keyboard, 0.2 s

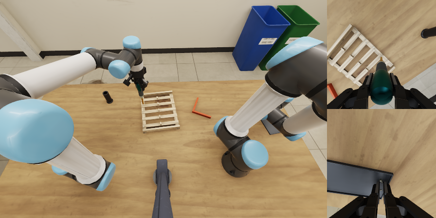R 690 820 471, 27 95 13, -42 0 91, 8. L -143 640 565, -2 100 -1, -79 -1 61, 37. Camera 850, 0 85 53, 100 0 0

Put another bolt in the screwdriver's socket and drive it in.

L> f1 x9
